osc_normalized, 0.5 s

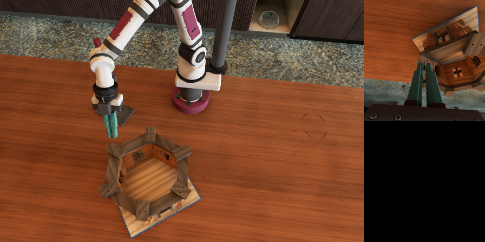R 341 -221 230, 38 0 -92, -3 100 -1, 6. Camera 707 46 936, -53 -6 -85, -12 99 0

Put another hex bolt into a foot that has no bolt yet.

[0.073, 0.040, -0.094, -0.020, -0.149, 0.024, 1.00]
